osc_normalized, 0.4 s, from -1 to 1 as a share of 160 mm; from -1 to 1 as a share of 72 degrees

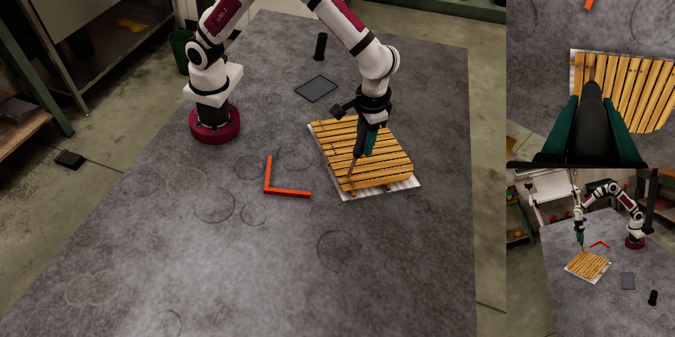R 467 -63 172, 15 10 -98, -57 82 -1, 34. Camera 403 -648 745, -23 56 -79, 93 38 0

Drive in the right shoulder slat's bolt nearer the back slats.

[-0.001, 0.002, 0.115, 0.000, 0.000, 0.000, 0.39]
